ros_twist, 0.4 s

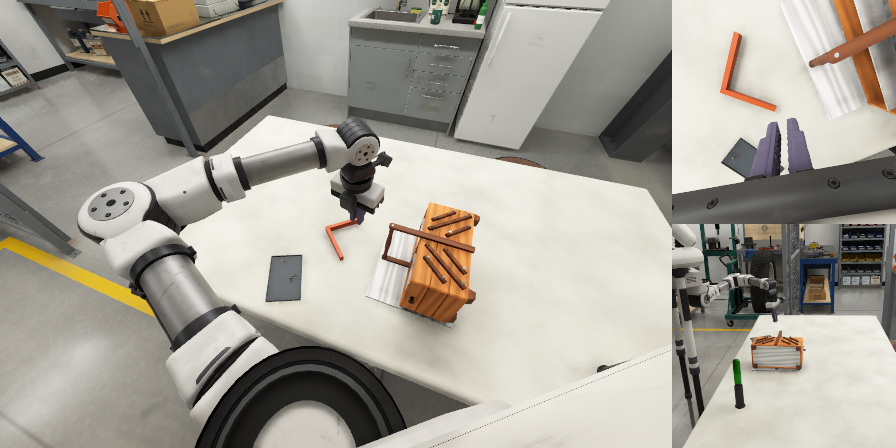R 641 -188 200, 8 -9 -99, -78 -62 0, 9. Base. Head -16 49. Camera 245 -21 668, 63 -18 -76, -27 -96 0

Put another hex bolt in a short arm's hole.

twist: {linear: {x: 0.038, y: 0.124, z: -0.025}, angular: {x: -0.32, y: -0.17, z: -0.59}}
gripper: {position: 0.010}
cmd_vel: {linear: {x: 0.000, y: 0.000}, angular: {z: 0.000}}
head: {pan: 0.00, tilt: 0.00}
